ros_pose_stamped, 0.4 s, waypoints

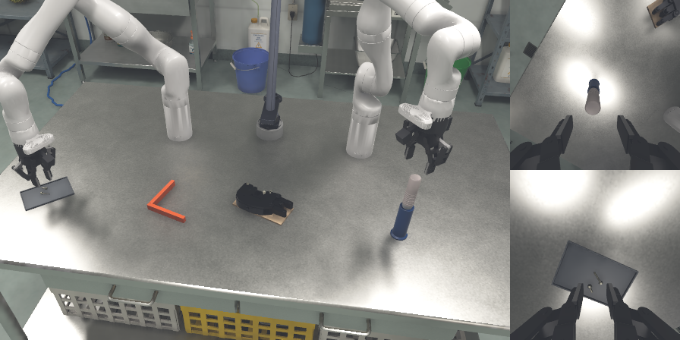R 445 -651 75, 1 1 -100, 90 -43 1, 34. L 445 432 273, 0 0 -100, -80 -60 0, 62. Camera 1390 157 978, -76 -12 -64, -15 99 0
right_pose: {position: {x: 0.4451, y: -0.6514, z: 0.0749}, orientation: {x: 0.846, y: 0.534, z: 0.007, w: 0.000}}
right_gripper: {position: 0.0337}
left_pose: {position: {x: 0.4448, y: 0.4319, z: 0.2734}, orientation: {x: 0.896, y: -0.445, z: -0.001, w: 0.000}}
left_gripper: {position: 0.0624}

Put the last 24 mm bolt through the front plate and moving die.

right_pose: {position: {x: 0.4450, y: -0.6545, z: 0.0761}, orientation: {x: 0.917, y: 0.399, z: 0.007, w: -0.004}}
right_gripper: {position: 0.0320}
left_pose: {position: {x: 0.4448, y: 0.4320, z: 0.2734}, orientation: {x: 0.896, y: -0.445, z: -0.001, w: 0.000}}
